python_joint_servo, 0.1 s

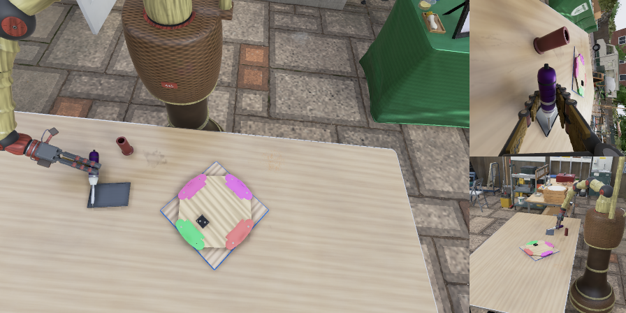R joints 47 78 25 46 38 78 -58, 513 -265 54, 6 83 -56, 20 54 82, 34. Torso joints 422. Base. Camera 858 241 959, -45 4 -89, -7 99 8
arm.servo_j([0.816, 1.367, 0.433, 0.807, 0.669, 1.369, -1.016])
arm.gripper.move(0.034)
torso.move(0.422)
base.move(0.000, 0.000, 0.000)

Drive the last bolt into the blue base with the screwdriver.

arm.servo_j([0.813, 1.371, 0.428, 0.803, 0.665, 1.372, -1.002])
arm.gripper.move(0.020)
